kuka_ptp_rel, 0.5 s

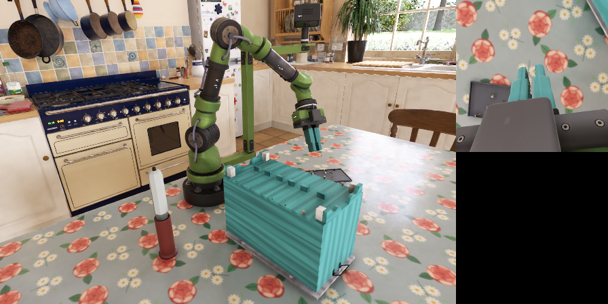R joints -27 13 47 118 -66 76 92, 221 282 161, 46 -17 -87, -29 -96 4, 10. Camera 718 -415 500, -75 53 -39, 59 80 -5

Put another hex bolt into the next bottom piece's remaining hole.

PTP_REL {A1 -19.36, A2 14.60, A3 -3.15, A4 1.63, A5 -24.12, A6 -1.28, A7 19.00}
